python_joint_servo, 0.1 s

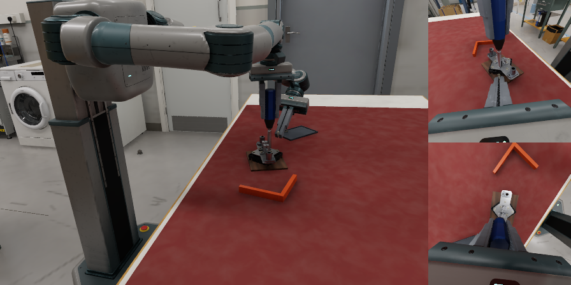R joints 85 8 -87 95 -94 92 -20, 552 69 162, 0 0 -100, -96 -29 0, 34. L joints 59 46 -75 84 -54 67 -81, 577 153 63, -22 -79 -58, -97 22 8, 3. Torso joints 689. Base. Camera 672 -957 488, -28 88 -38, 96 27 -6
right.servo_j([1.492, 0.139, -1.525, 1.660, -1.649, 1.611, -0.350])
right.gripper.move(0.034)
left.servo_j([1.033, 0.805, -1.317, 1.461, -0.947, 1.170, -1.412])
left.gripper.move(0.003)
torso.move(0.689)
base.move(0.000, 0.000, 0.000)

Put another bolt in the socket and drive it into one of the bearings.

right.servo_j([1.487, 0.139, -1.530, 1.661, -1.657, 1.607, -0.349])
right.gripper.move(0.024)
left.servo_j([0.971, 0.779, -1.286, 1.445, -0.931, 1.142, -1.535])
left.gripper.move(0.000)
